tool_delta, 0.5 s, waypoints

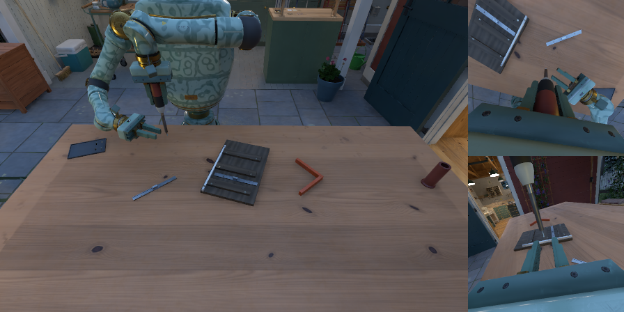R -289 537 679, 96 11 -27, -27 0 -96, 24. L -244 392 671, 0 100 0, -100 0 -10, 32. Base. Camera 690, 1 69 72, 100 -1 0

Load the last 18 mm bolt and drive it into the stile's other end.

R500522433500442500500 L473407541501500517490
